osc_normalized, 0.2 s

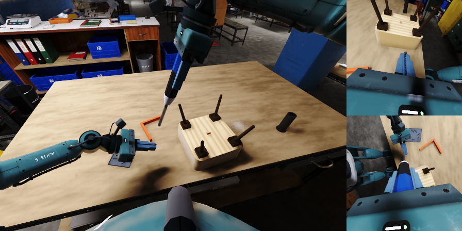R 444 8 388, -9 31 -95, 98 18 -3, 31. L 429 94 114, 24 -88 -42, -97 -26 0, 2. Base. Head 2 43. Camera 112 3 576, 73 3 -68, 4 -100 0

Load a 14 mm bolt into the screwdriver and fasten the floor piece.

[0.007, 0.054, -0.161, 0.007, -0.001, 0.000, 0.99, 0.000, 0.000, 0.000, 0.000, 0.000, 0.000, 0.93, 0.000, 0.000, 0.000, 0.000, 0.000]
